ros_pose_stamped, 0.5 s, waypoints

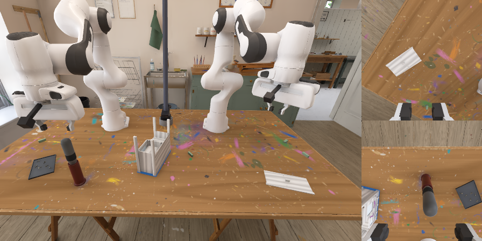R 607 -316 303, 0 0 -100, 0 -100 0, 80. L 521 467 345, 0 0 -100, -76 -64 0, 24. Camera 1107 108 591, -89 0 -45, -1 100 1
right_pose: {position: {x: 0.6067, y: -0.3156, z: 0.3034}, orientation: {x: -1.000, y: 0.000, z: 0.001, w: 0.001}}
right_gripper: {position: 0.0800}
left_pose: {position: {x: 0.5206, y: 0.4668, z: 0.3451}, orientation: {x: -0.907, y: 0.422, z: -0.002, w: 0.002}}
left_gripper: {position: 0.0243}

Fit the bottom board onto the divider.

right_pose: {position: {x: 0.6067, y: -0.3156, z: 0.3035}, orientation: {x: -1.000, y: 0.000, z: 0.001, w: 0.001}}
left_pose: {position: {x: 0.5105, y: 0.5079, z: 0.3300}, orientation: {x: -0.895, y: 0.445, z: -0.002, w: 0.002}}
